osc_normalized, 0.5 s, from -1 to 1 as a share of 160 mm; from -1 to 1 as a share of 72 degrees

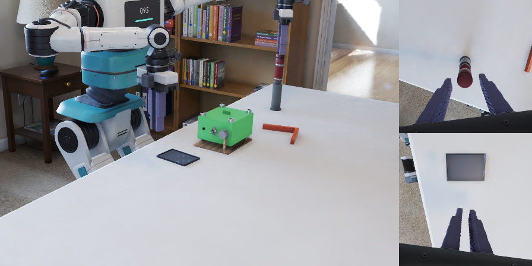R 415 -298 133, 0 0 -100, 97 -26 0, 14. L 472 486 249, 0 0 -100, 51 -86 0, 56. Camera 1226 -1449 615, -47 81 -34, 86 51 3

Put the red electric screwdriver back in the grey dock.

[0.000, 0.000, 0.000, 0.000, 0.000, 0.000, 0.78, -0.006, 0.006, 0.169, 0.000, 0.000, 0.000, 0.13]
